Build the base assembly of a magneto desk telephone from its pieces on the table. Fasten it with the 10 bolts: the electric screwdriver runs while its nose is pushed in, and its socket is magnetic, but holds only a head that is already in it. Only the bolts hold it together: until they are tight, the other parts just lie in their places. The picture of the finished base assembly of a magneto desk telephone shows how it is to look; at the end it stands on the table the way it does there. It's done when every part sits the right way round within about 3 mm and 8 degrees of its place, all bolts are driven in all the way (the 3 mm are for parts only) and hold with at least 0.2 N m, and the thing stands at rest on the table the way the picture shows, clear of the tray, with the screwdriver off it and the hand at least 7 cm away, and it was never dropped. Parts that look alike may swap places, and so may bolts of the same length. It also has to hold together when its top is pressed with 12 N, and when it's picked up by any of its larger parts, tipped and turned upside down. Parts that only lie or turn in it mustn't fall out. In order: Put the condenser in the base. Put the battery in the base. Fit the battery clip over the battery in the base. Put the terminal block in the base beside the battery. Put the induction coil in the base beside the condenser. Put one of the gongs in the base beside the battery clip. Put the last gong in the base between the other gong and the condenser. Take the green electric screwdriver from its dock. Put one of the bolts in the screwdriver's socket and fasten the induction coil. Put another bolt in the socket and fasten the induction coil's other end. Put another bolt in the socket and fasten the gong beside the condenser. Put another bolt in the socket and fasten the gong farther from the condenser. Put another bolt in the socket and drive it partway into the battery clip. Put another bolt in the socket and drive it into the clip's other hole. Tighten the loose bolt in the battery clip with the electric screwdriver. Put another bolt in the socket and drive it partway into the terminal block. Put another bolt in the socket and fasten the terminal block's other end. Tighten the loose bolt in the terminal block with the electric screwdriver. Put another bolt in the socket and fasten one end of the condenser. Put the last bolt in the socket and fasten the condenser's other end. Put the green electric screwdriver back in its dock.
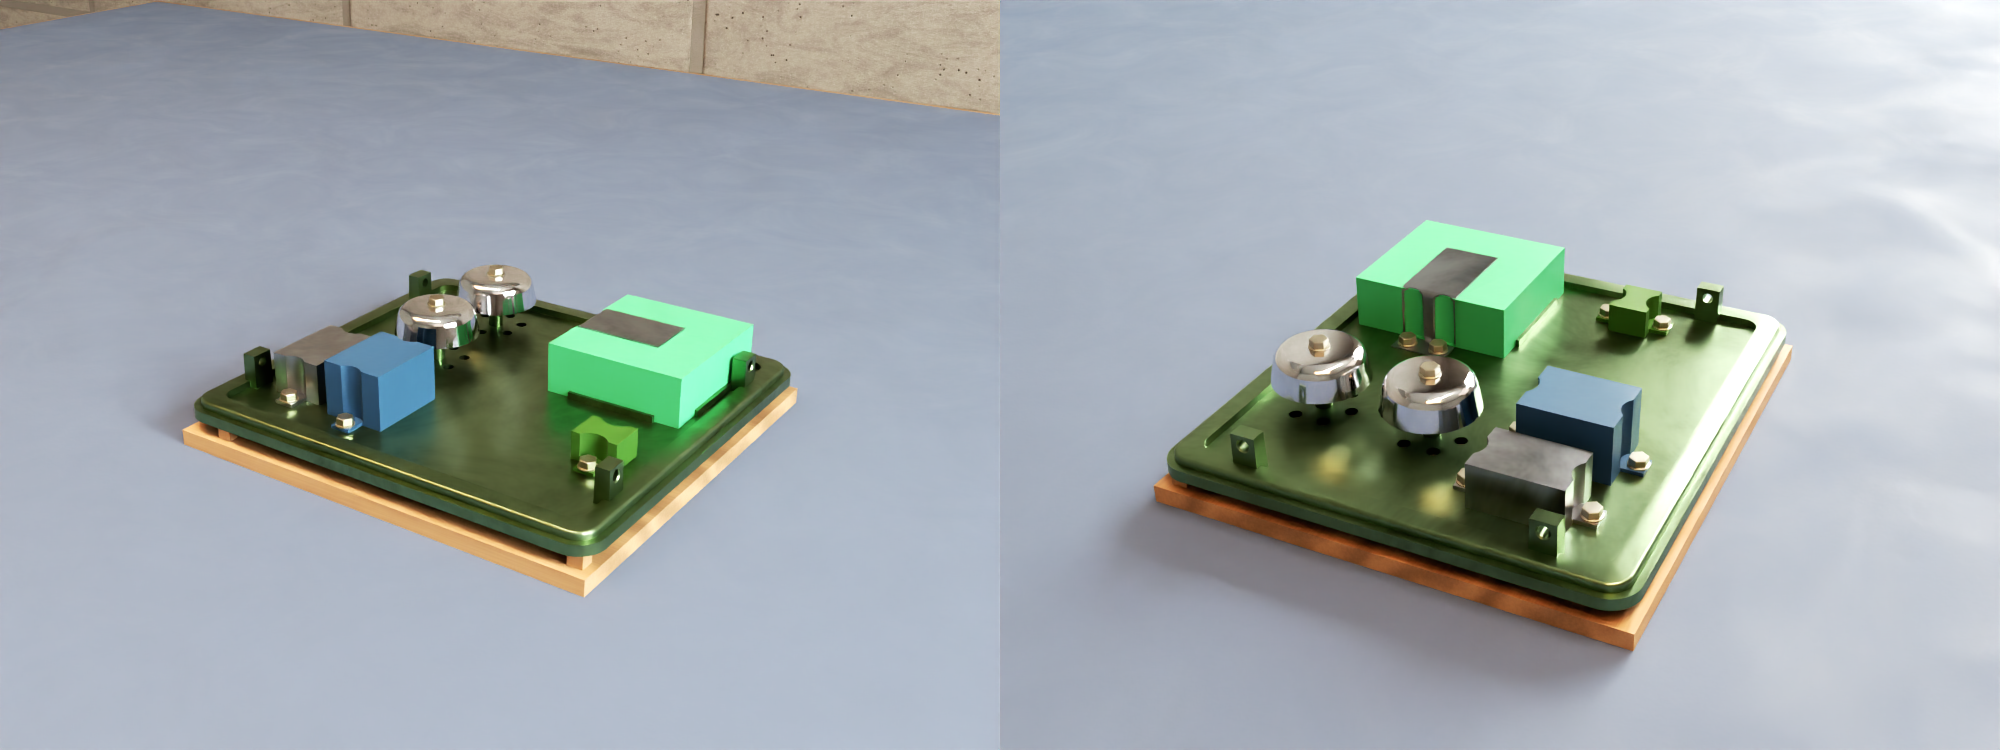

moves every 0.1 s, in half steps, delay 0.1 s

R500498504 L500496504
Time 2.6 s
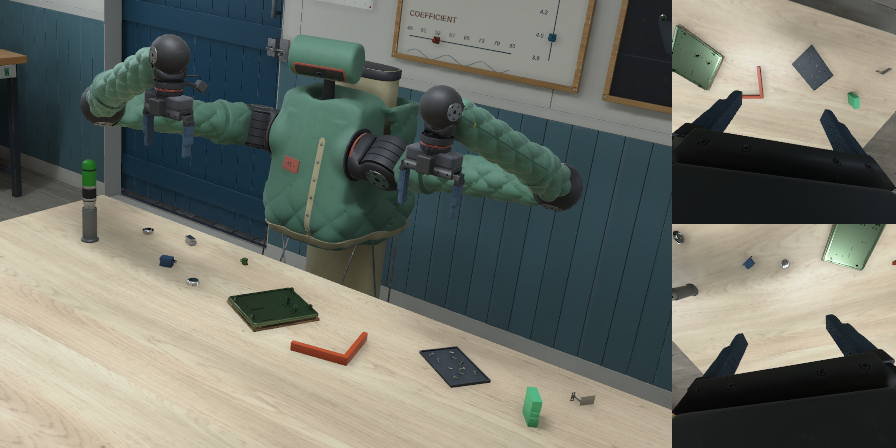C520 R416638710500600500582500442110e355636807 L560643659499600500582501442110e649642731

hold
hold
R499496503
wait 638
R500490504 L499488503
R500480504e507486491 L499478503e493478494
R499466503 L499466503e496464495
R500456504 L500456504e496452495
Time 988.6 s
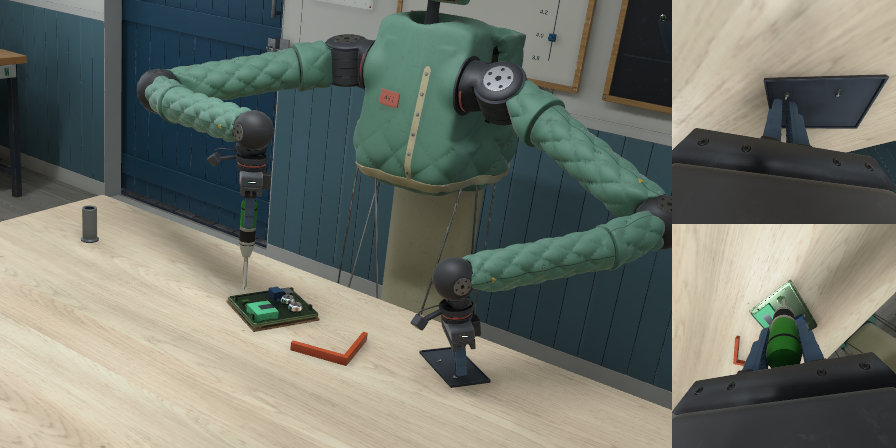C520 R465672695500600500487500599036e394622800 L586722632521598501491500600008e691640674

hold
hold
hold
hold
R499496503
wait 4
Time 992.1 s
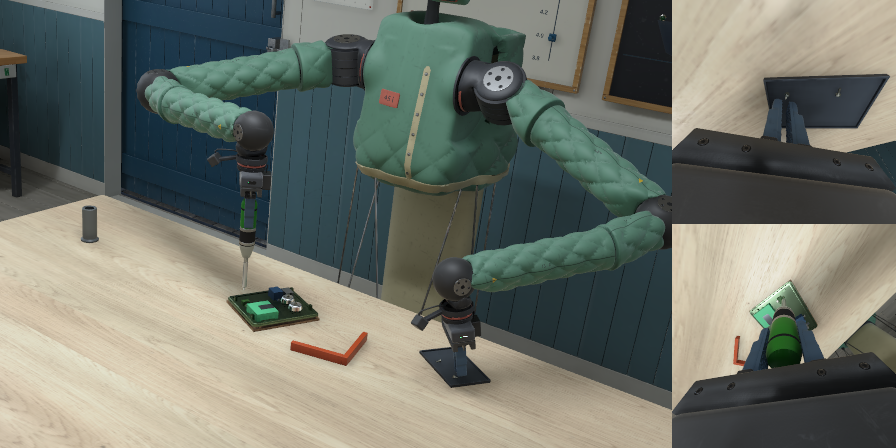C520 R465672695500600500487500599036e394622799 L586722632521598502491500600008e691640674

hold
hold
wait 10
R500498504
R499504503
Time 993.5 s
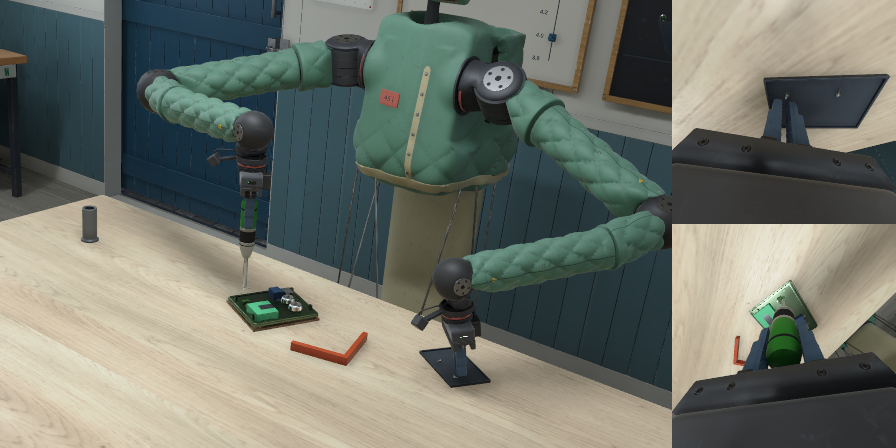C520 R465672695500600500487500599036e394622799 L586722632521598502491500600008e691640674

R497512503
R497520503
R498524505
R498518505
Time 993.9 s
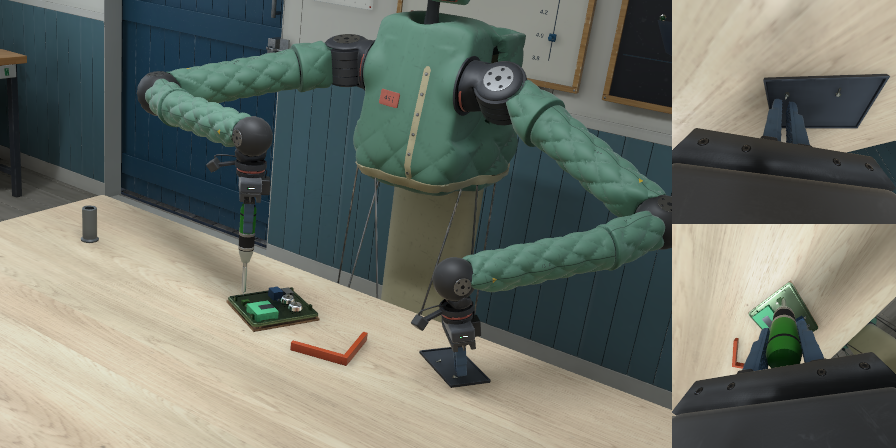C520 R465676695500600500487500599036e395623800 L586722632521598502491500600008e691640674

R499508503
R503502501
R504500500
hold
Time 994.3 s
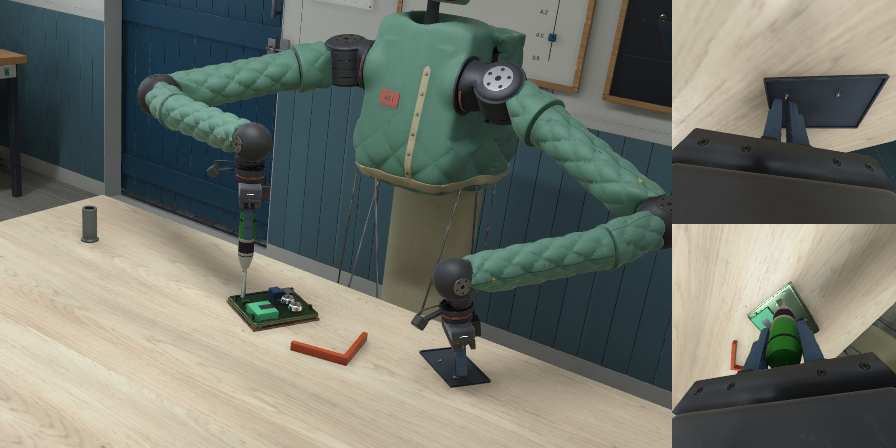C520 R465679695500600500487500599036e395625800 L586722632521598502491500600008e691640674

hold
hold
hold
hold
hold
R499496503
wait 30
R501494502
R503496501
hold
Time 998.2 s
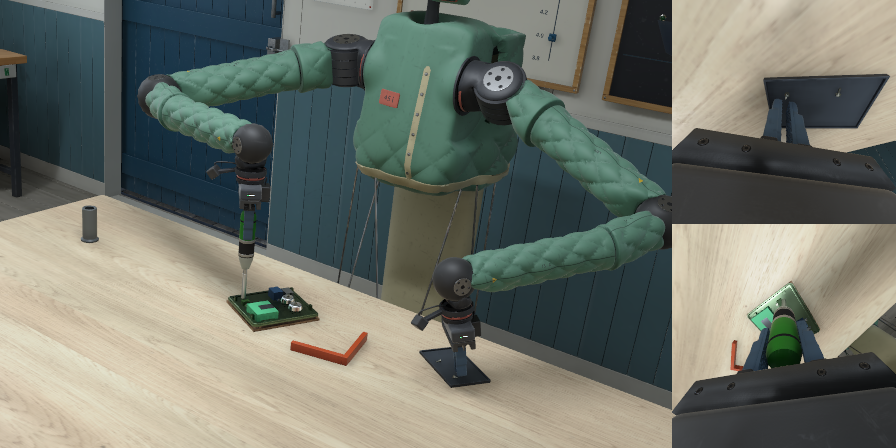C520 R465679695500600500487500599036e395625800 L586722632521598502491500600008e691640674

R501496502
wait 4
R499496503
R499498503
R499500503
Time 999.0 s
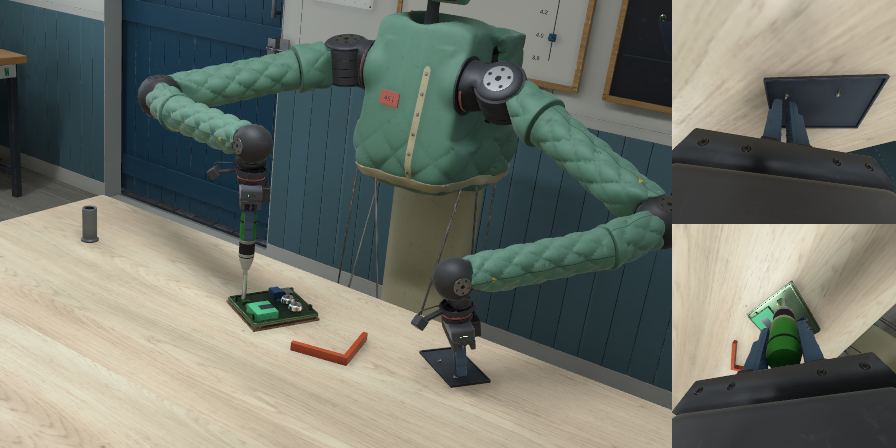C520 R465680695500600500487500599036e395626800 L586722632521598502491500600008e691640674

R499500503
hold
R499498503
hold
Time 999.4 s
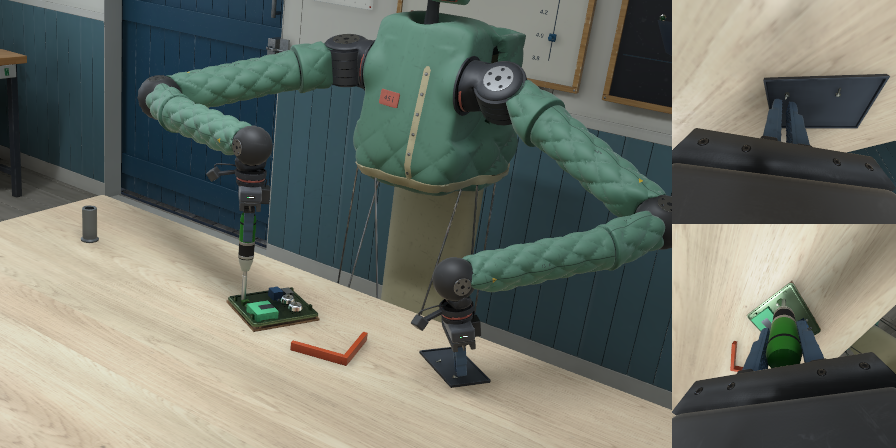C520 R465681695500600500487500599036e395626800 L586722632521598502491500600008e691640674

R501498504
R501498504
hold
R499498503
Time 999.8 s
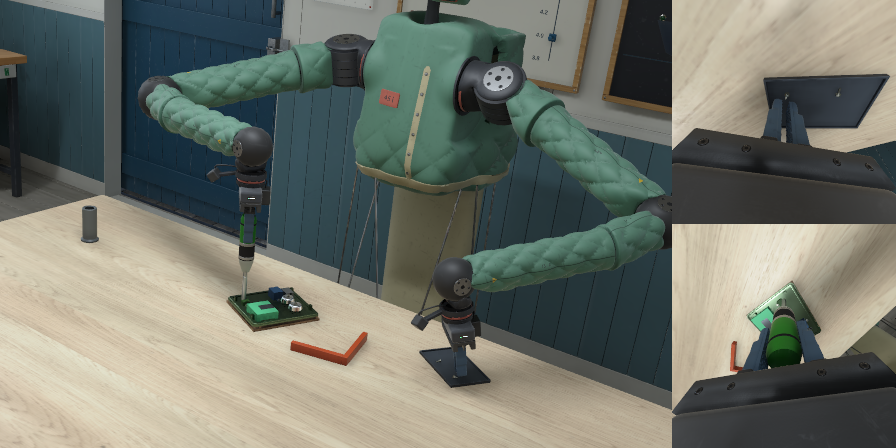C520 R465681695500600500487500599036e395626800 L586722632521598502491500600008e691640674

R499500503
hold
R499498503
hold
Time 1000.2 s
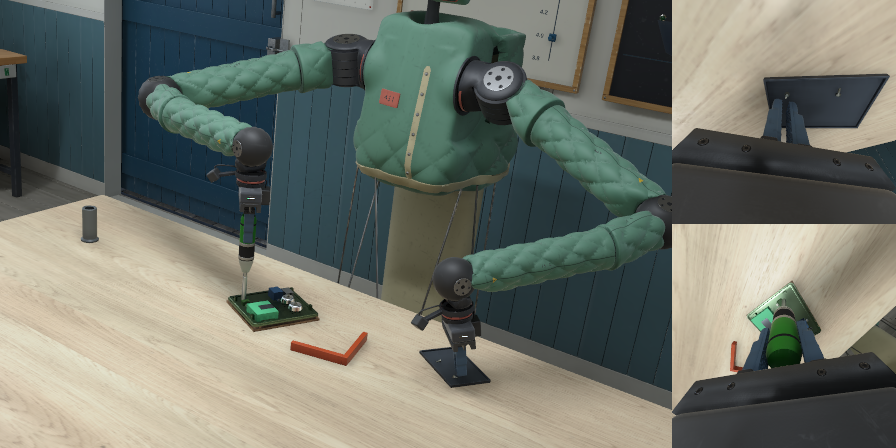C520 R465681695500600500487500599036e395626800 L586722632521598501491500600008e691640674

hold
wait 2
R499496503
hold
hold
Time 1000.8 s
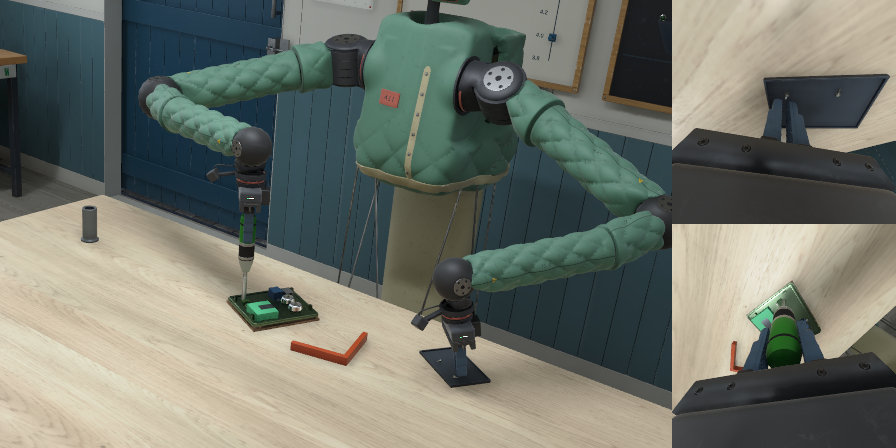C520 R465681695501600500487500599036e395626800 L586722632521598502491500600008e691640674

hold
hold
Re521576498
R500498504
R502506506
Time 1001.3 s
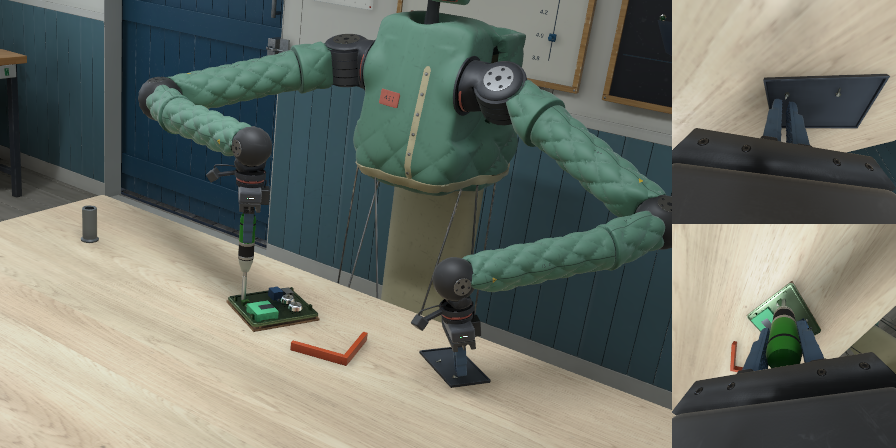C520 R465681694500600500487500599036e396631800 L587722632521598502491500600008e691640674

R499504503
R501508502
R499506503
R499508503
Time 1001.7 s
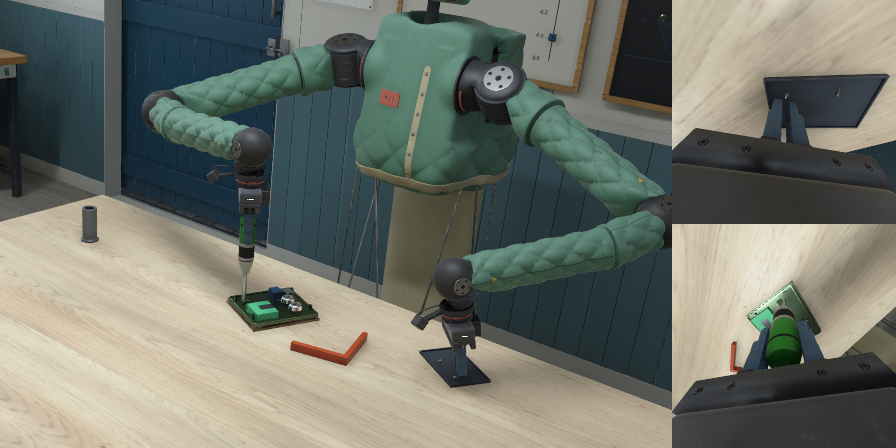C520 R465682695501600500487500599036e397636801 L587722632521598501491500600008e691640674

hold
R500508504
R500508504
hold
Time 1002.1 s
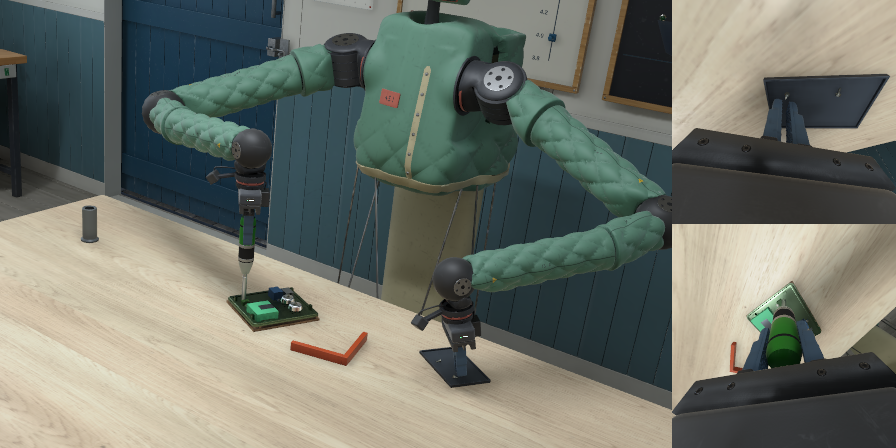C520 R465682695501600501487500599036e398636801 L586722632521598502491500600008e691640674

R499510503
hold
hold
hold
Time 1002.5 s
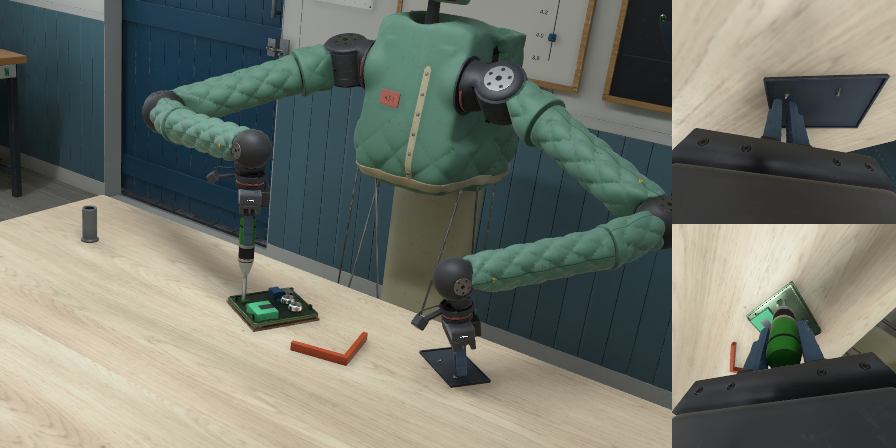C520 R465682694501600501487499599036e398636801 L587722632521598501491500600008e691640674

hold
hold
hold
R500510504
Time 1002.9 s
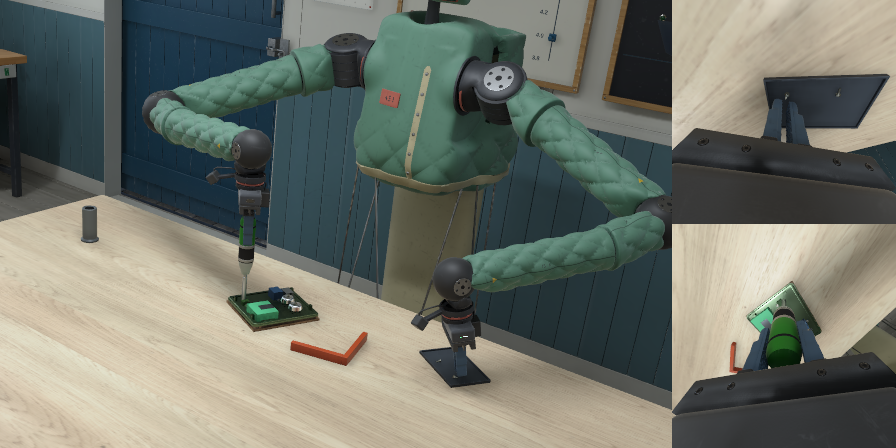C520 R465683694501600501487499599036e398636801 L586722632521598502491500600008e691641674

hold
hold
hold
hold
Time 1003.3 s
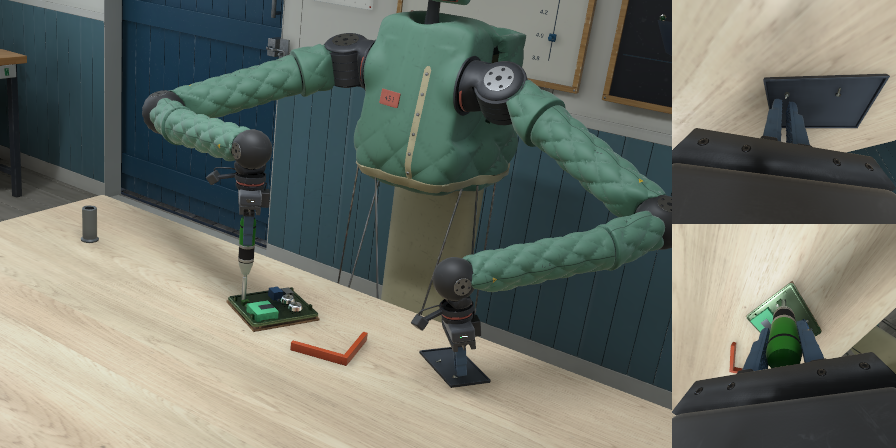C520 R465683695500600500487500599036e398637801 L586722632521598501491500600008e691640674

hold
hold
R500510504
hold
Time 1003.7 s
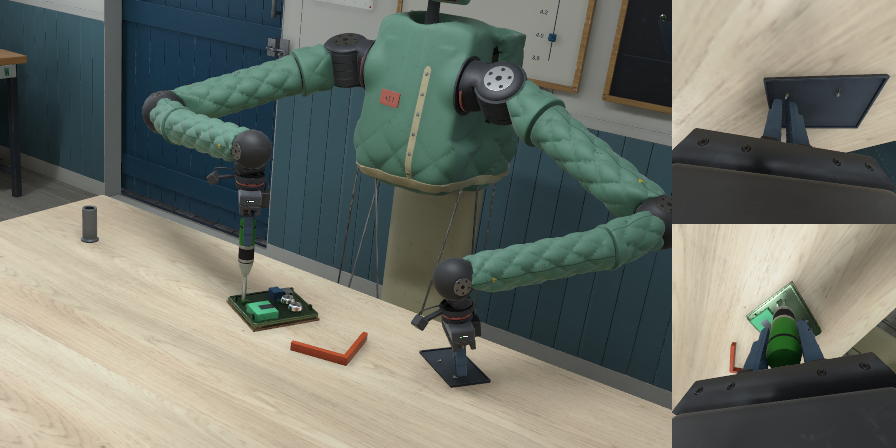C520 R465683695501600500487500599036e398637801 L586722632521598502491500600008e691641674

hold
hold
hold
hold
